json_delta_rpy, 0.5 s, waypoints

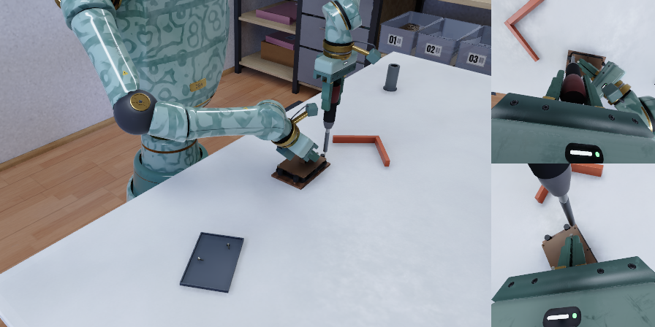R 486 80 805, 18 68 -71, 97 -25 0, 2. L 501 114 949, -1 0 -100, 0 -100 0, 34. Base. Camera 1022 -780 1446, -55 62 -55, 75 67 0

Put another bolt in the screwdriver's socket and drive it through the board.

{"right": {"position": {"x": 0.0, "y": 0.0, "z": -6.0}, "grip": 0.00}, "left": {"position": {"x": 0.5, "y": 0.0, "z": 0.8}, "grip": 0.22}, "base": {"forward": 0.0, "left": -0.5, "turn_left": 0.0}}
